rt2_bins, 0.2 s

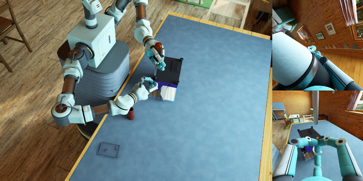R 494 -176 1082, 34 93 -12, 79 -35 -50, 0, tips 0 -8 133, 7 4 134, -6 3 133. L 544 -222 1282, 72 -69 -3, 69 72 1, 17, tips 0 -20 140, 9 -10 153, -15 -8 155. Base. Camera 718 -947 2034, -24 57 -79, 92 40 1

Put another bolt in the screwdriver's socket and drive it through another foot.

0 123 113 125 127 133 126 255 128 128 128 128 128 128 128 128 128 123 151 125 130 131 119 209 128 128 128 129 127 129 128 128 129 128 128 128
